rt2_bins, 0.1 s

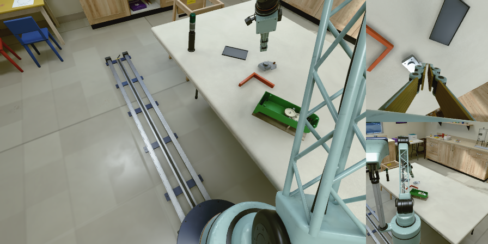R 916 -184 116, 27 -35 -90, 95 -6 31, 6. Base. Head 2 57. Camera 50 213 664, 55 2 -84, 4 -100 0

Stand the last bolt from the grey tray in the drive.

0 122 121 127 144 127 111 246 128 128 128 128 128
